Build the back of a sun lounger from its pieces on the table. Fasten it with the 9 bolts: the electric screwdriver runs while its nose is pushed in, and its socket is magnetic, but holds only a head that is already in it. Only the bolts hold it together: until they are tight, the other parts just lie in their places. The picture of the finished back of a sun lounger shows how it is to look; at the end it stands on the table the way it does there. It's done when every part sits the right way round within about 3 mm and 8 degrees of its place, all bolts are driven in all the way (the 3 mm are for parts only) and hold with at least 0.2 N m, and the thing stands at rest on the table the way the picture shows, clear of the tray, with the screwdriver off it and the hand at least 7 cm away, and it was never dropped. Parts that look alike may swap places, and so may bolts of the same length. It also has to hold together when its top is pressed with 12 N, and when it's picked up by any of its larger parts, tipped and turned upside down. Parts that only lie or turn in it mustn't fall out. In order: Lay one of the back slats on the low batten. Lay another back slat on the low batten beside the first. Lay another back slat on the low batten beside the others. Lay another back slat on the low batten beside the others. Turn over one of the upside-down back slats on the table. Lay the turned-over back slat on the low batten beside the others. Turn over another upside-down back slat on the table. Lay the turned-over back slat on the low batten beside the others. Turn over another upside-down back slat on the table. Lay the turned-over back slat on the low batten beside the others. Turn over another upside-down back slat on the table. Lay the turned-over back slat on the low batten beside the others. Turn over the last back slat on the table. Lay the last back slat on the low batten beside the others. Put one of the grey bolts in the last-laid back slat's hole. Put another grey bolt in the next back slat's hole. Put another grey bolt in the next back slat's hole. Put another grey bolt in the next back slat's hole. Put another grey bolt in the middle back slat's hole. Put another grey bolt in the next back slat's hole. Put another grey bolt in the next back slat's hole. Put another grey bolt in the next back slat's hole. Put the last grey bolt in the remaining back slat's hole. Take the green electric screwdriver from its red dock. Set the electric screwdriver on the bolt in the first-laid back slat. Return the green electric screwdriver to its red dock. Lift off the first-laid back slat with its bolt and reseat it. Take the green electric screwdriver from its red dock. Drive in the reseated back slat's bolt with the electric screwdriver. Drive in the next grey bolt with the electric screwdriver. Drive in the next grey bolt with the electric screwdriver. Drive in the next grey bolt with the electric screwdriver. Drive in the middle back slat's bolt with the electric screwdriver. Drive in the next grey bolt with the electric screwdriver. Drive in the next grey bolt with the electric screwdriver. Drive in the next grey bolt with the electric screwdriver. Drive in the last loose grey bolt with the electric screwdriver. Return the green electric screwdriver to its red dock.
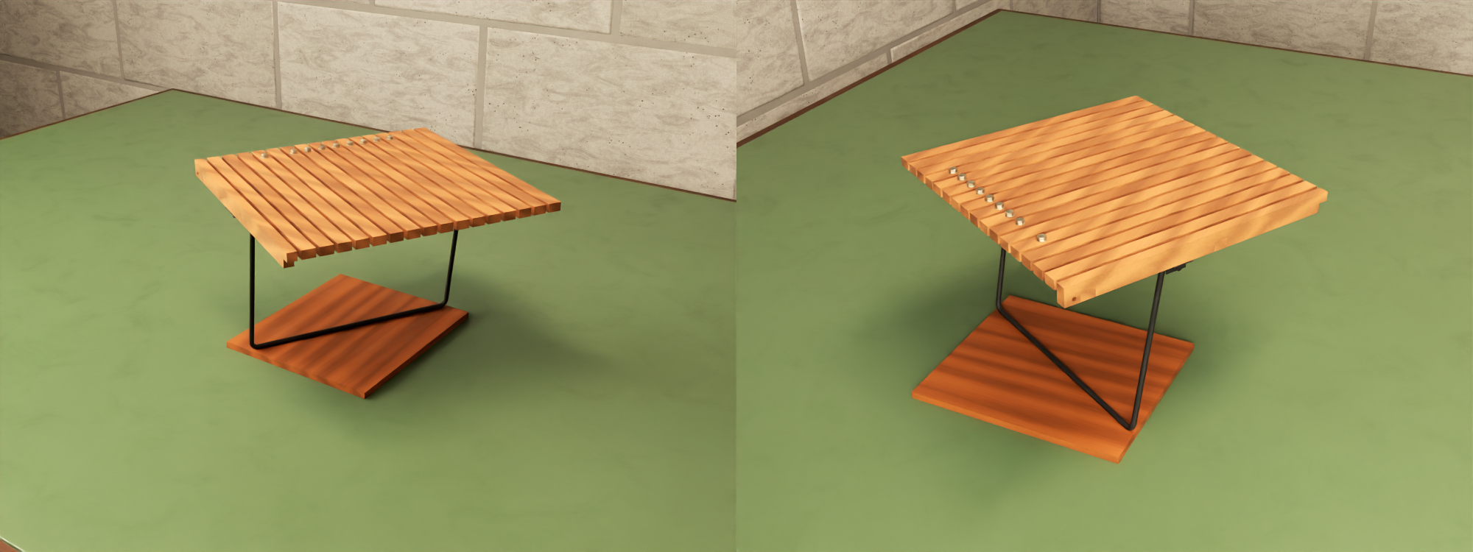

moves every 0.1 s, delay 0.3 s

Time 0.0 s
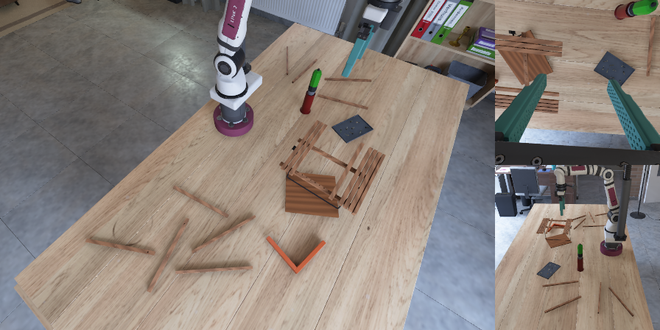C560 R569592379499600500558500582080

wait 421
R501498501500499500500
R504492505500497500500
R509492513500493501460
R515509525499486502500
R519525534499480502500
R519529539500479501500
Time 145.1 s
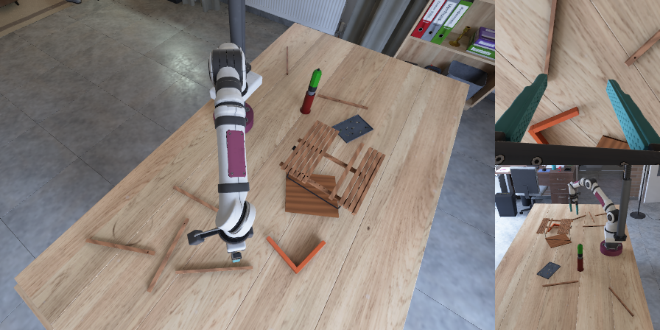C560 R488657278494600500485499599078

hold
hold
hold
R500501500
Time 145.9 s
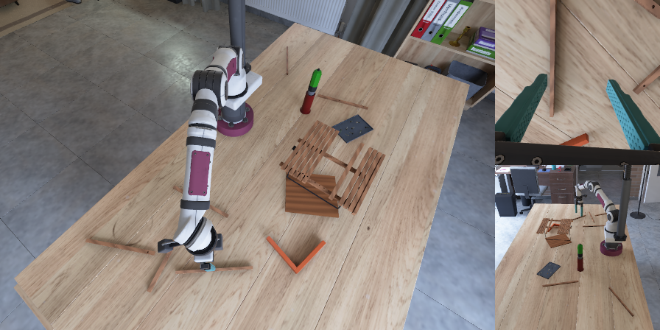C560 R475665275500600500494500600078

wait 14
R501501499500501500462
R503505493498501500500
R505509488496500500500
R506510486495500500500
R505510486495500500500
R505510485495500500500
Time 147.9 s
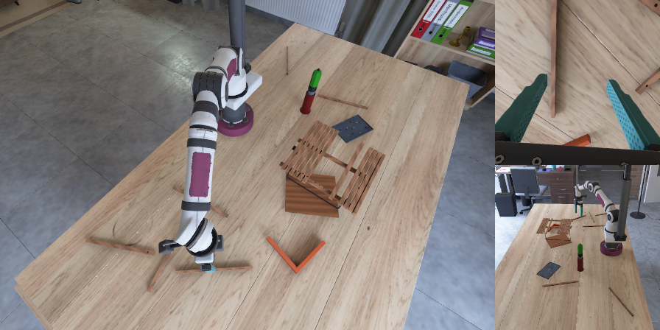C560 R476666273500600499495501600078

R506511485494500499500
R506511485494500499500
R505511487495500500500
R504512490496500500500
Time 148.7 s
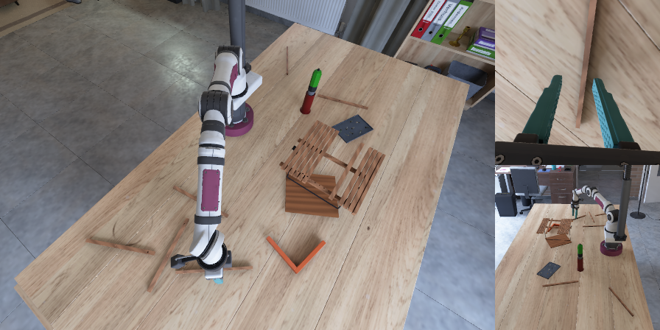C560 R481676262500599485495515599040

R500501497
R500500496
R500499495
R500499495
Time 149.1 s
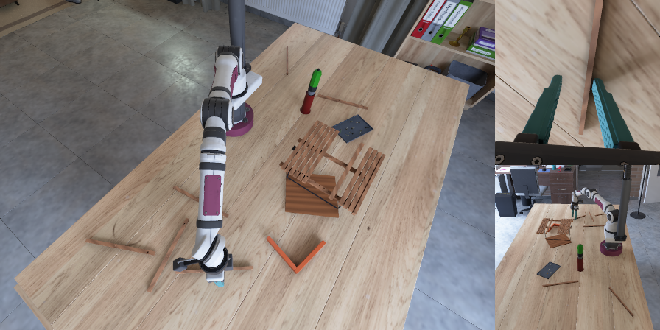C560 R481679260500599485495515599040

R500499495
R500499496
R500498496
R501498496
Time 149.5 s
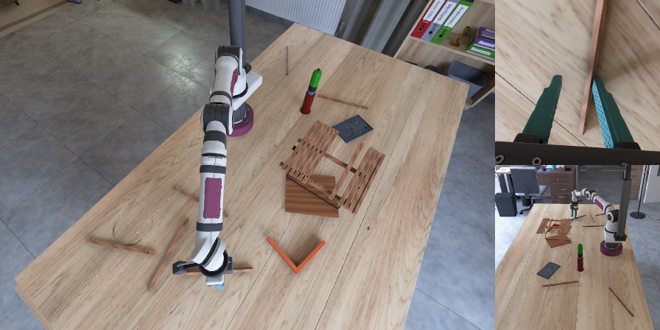C560 R481679258500599485495515599040

R501499496
hold
hold
hold
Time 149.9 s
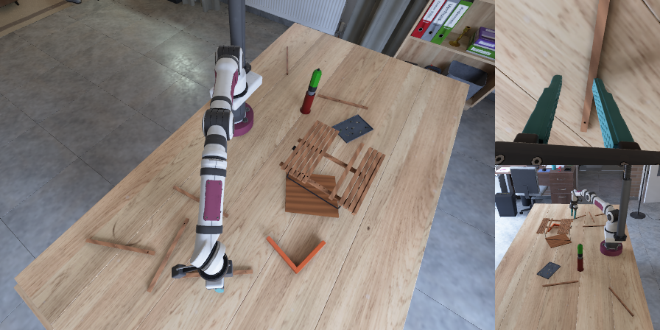C560 R481678257500599485495515599040

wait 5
R500499500
R502490502
R505479504501500500479
R515474510503500500500
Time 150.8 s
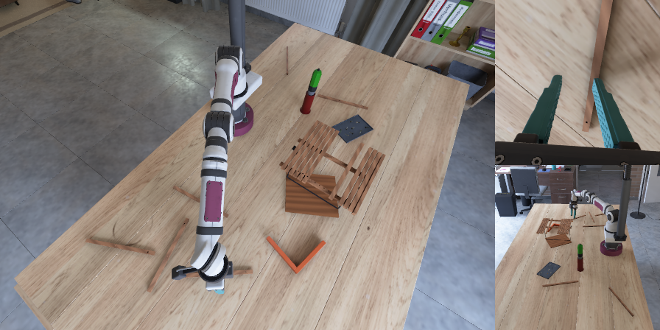C560 R481678256500599485495515599040

R527475516505500500500
R529479517506500500500
R522484513505500500500
R512492508503500500500
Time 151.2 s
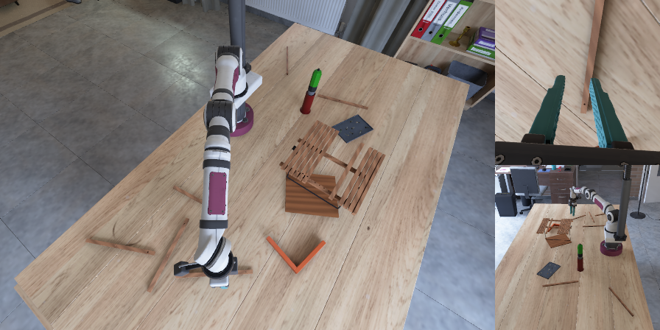C560 R486669259500599487495513599025

R505497504502500500500
hold
hold
hold
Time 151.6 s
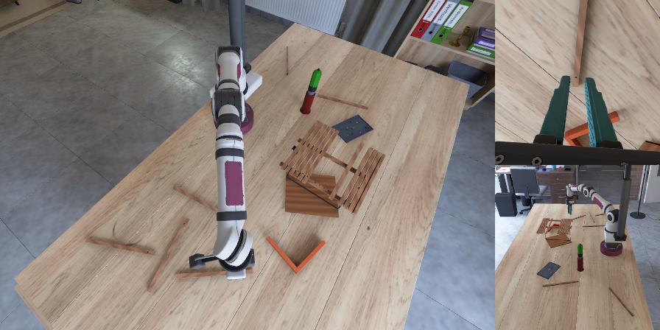C560 R494663264500600492495508600019

hold
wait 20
R498508499
R494519497
R492527496
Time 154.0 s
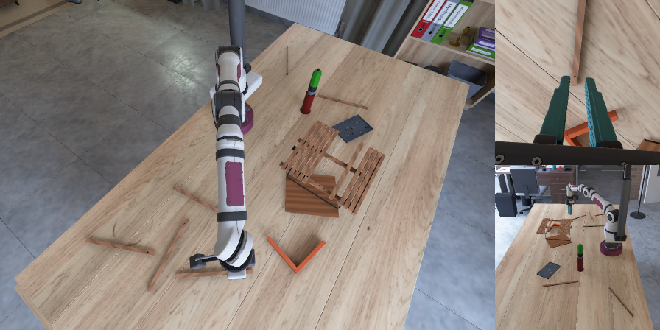C560 R494663264500600493495507600019

R492530497
R493526497
R494518497
R495512498
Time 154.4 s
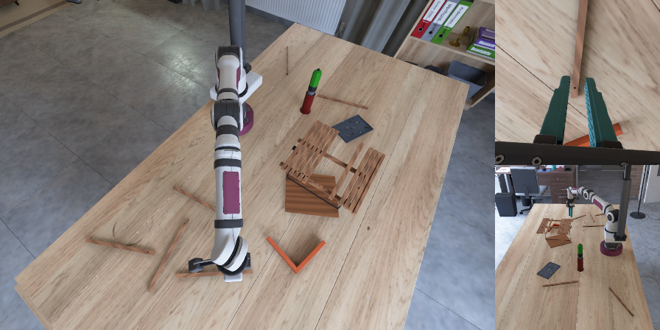C560 R491672263500600494495506600019

R497507499
R499503499
R500502499
hold
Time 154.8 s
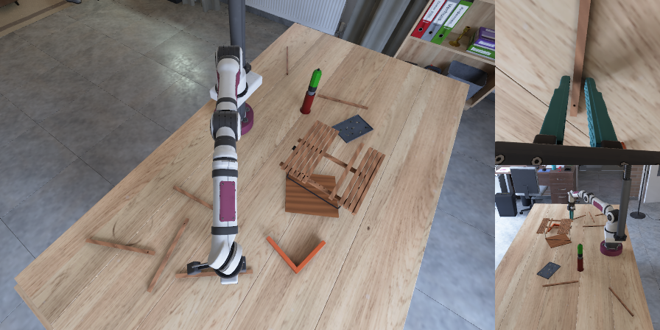C560 R489680262500600493495507600019

R500501500
R500500500500500500488
hold
hold
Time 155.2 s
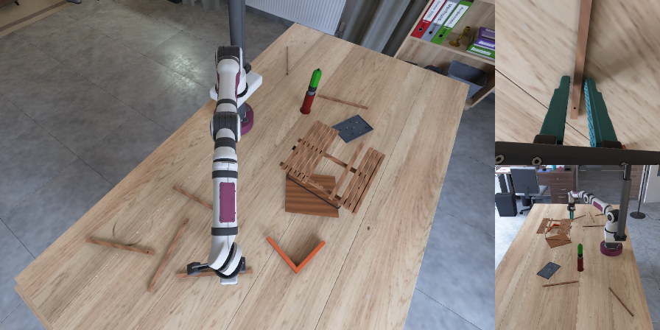C560 R489681262500600493495507600019

hold
hold
R500500500500500500496
hold
hold
R500500500500500500504
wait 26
R500499500
R501489500500501500500
R504476500499503500500
R514467501499509499500
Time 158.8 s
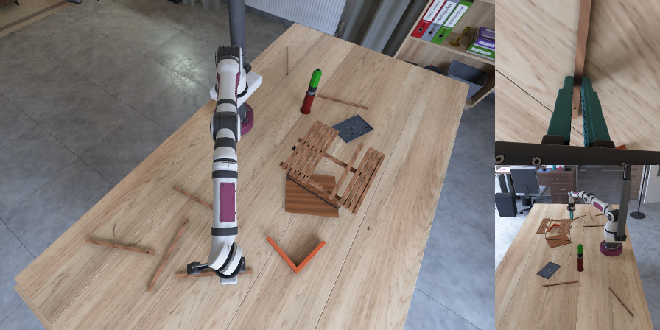C560 R489681262500600493495507600010

R525461503499516498500
R530458505498520498500
R531459508498521498500
R532459511498522497500
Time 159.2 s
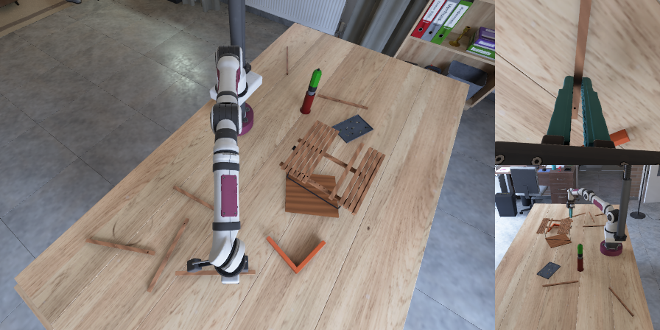C560 R490673262500600492499508600010

R532459514498522496500
R531460517499522496500
R530461521499522495500
R529463524499523495500
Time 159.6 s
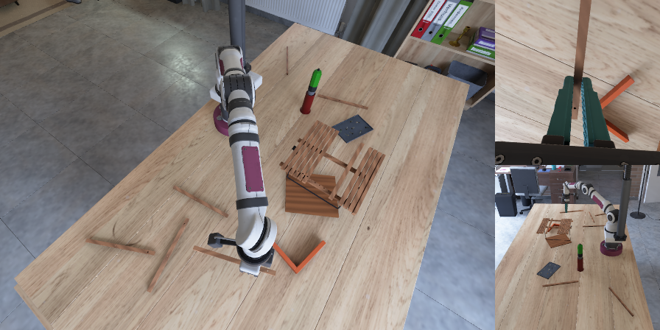C560 R505653265500599488533512594010

R529466527499524495500
R531470531500526494500
R531474535501528493500
R531482539503531494500
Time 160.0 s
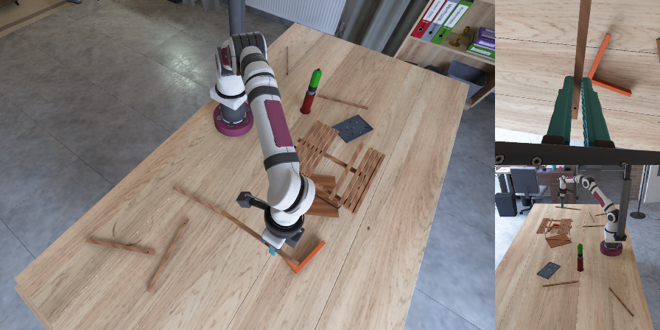C560 R518636273501599484563512577010

R530490541505533494500
R530498543505535494500
R529505544506536495500
R527510545507536497500
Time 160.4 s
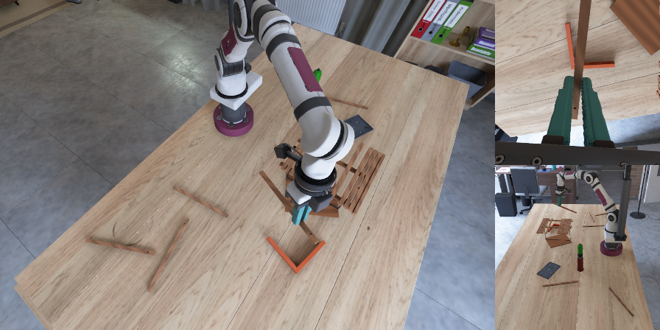C560 R531625288502598483590505543010

R525514546507536498500
R521515545506535499500
R518515543505533500500
R512515532504526500500
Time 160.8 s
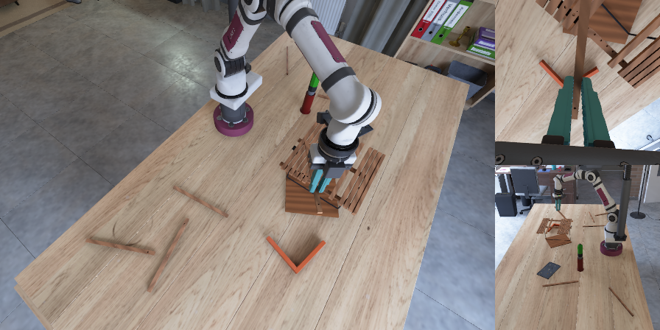C560 R544626307501599489600498491010

R506516520503516500500
R502512510502508500500
R501506503
hold
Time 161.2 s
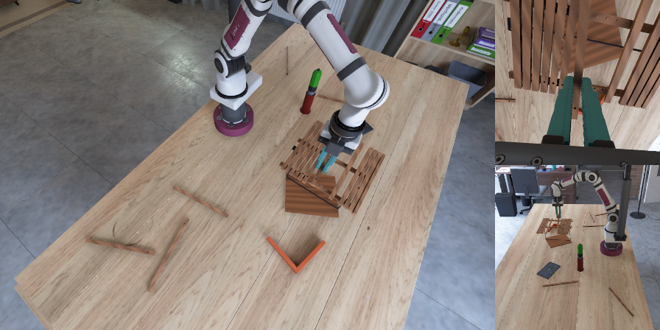C560 R551632324497600495584500446010

hold
hold
hold
hold
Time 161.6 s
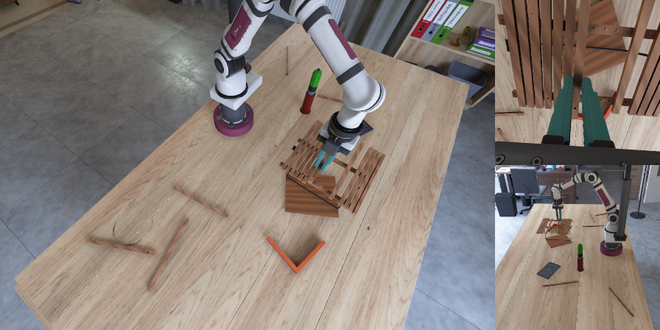C560 R552636327497600497580501440010

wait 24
R500501500
R500502500
R500504500
R500504500
R499504500499500500500
R499504500
R500503500
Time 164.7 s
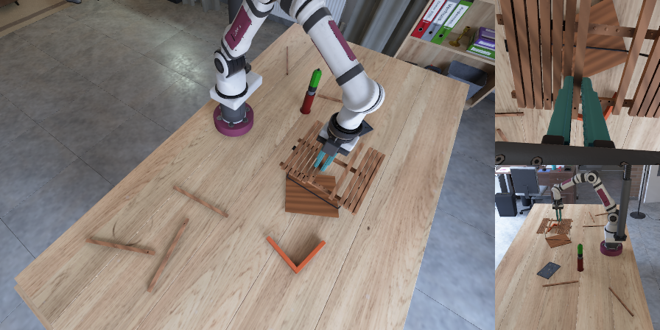C560 R552637327497600497580501440010

R500502500
R500501500
R500501500
R500501500
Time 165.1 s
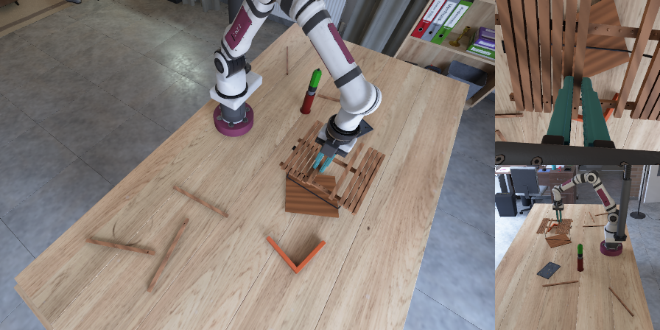C560 R552638327497600496580500440010

R500501500
hold
hold
hold
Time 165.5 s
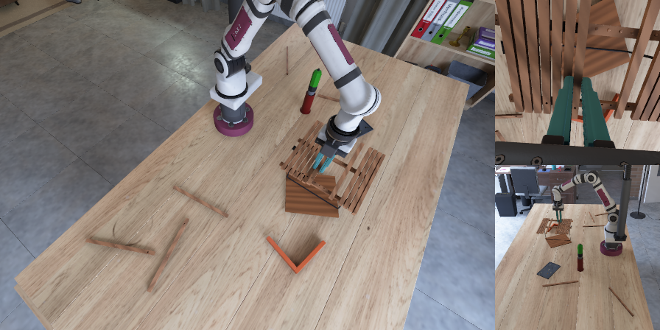C560 R552639327497600496580500440010

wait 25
R500500500500500500515
R500500500500500500507
hold
hold
hold
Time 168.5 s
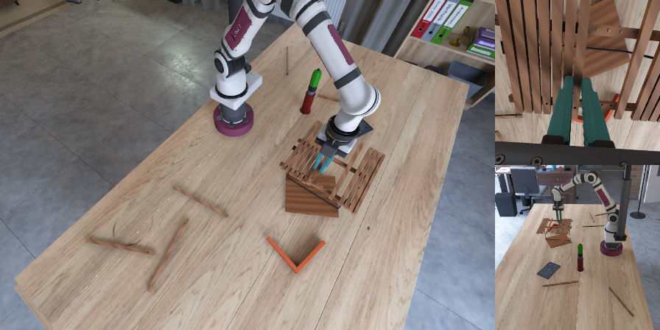C560 R552639327497600496580500440010

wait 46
R502494502
R507484505
R516481513499498499540
R527485526499496498540
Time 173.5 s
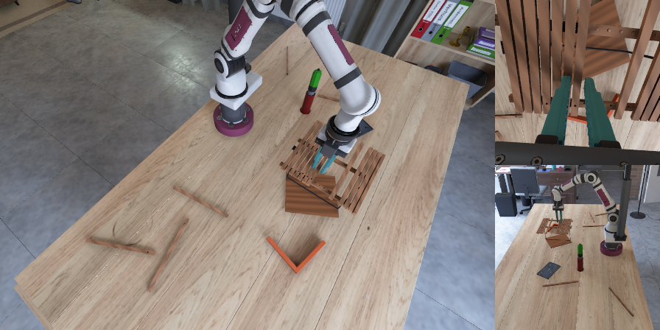C560 R552639327497600496580500440017

R533490536499496498540
R534492540499496497540
R533492543499496496540
R531493544500496496530
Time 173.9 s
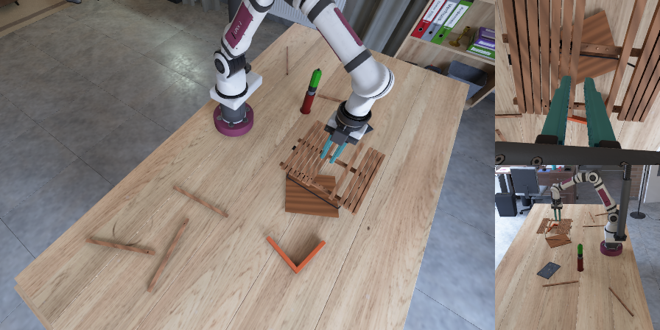C560 R559632334498600495582498442019

R528494546501496496500
R526495548501495497500
R524496549501495497500
R523499550502496497500
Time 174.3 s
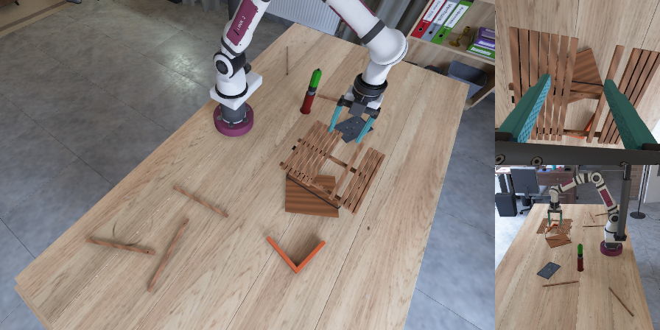C560 R571629349502600492585494447070

R522502551503496497500
R520504552503495498500
R517506552502495499500
R515508551502496499500
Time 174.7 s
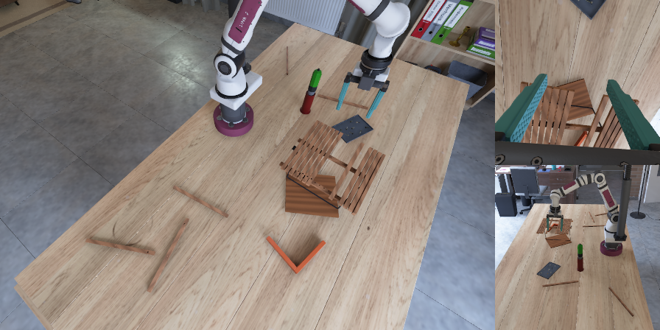C560 R584627373507599492588490453078

R513510552503496499500
R512511553503496500500
R510512553503496501500
R506513553503496501500
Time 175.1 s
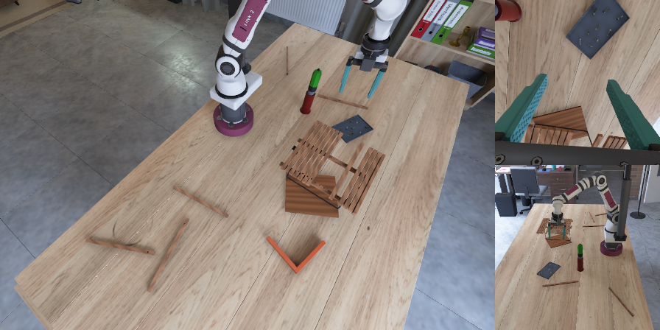C560 R591629396509599495591490459078

R503513554503495500500
R500513554502496500500
R497513553502496501500
R494514554502496501500
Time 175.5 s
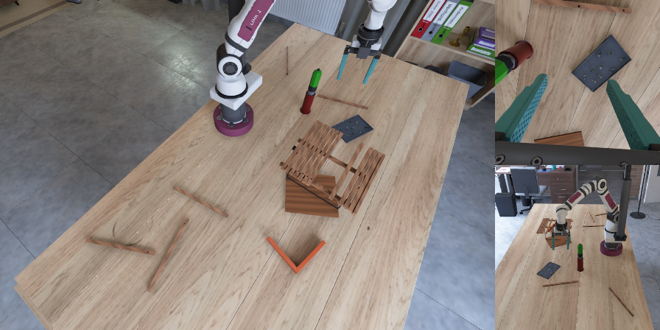C560 R595634419508600497593492464078

R491514553502496501500
R489515551502496501500
R487515549502496501500
R484514548502496501500
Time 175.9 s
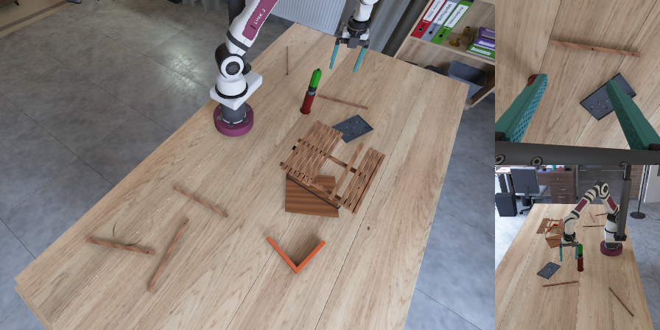C560 R594640442506600499595494470078

R480514548502496501500
R478514548502496501500
R475514546501497502500
R472515543501497502500
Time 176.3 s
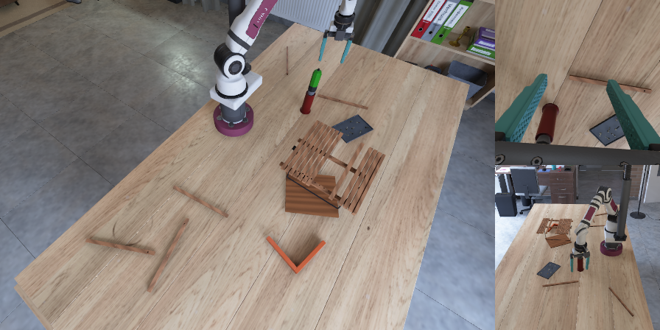C560 R588646464505600500597495476078

R471515542501496501500
R468515541501496501500
R464516539501497502500
R462516537501497502500
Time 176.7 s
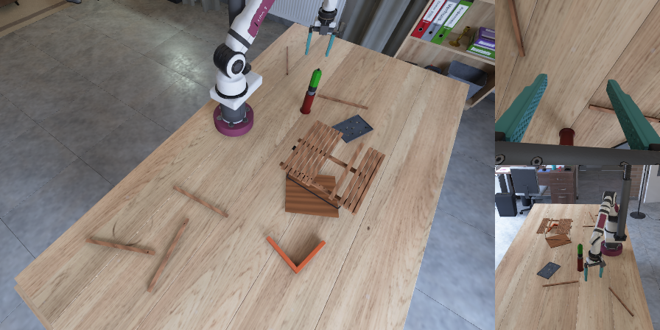C560 R577652483503600500598497481078

R460516536501496501500
R459515534501496501500
R463514529500497502500
R472511523500498502500
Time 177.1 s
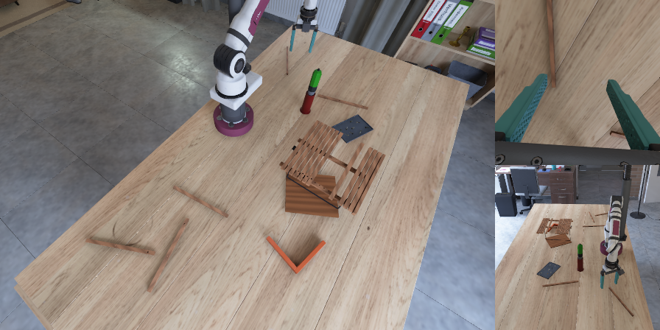C560 R562659501501600500599499486078

R483507514
R492503506
hold
hold
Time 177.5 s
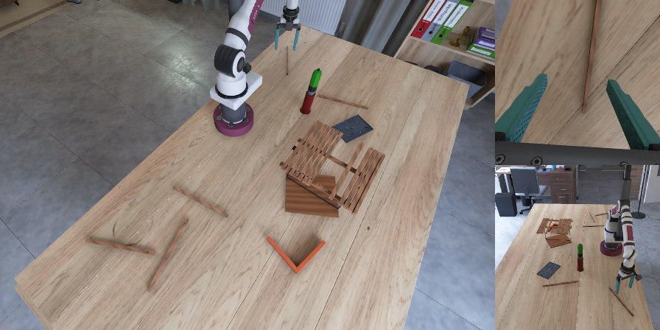C560 R547664513500600499600500490078

hold
hold
hold
hold
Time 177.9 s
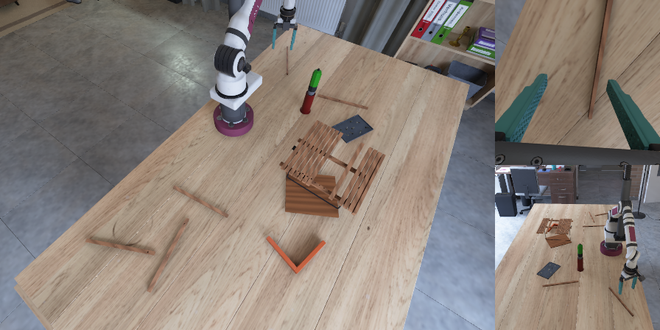C560 R545665515499600500600501491078

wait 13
R500501500500499500462
R503506500
R507512501
R509514501
R509515501
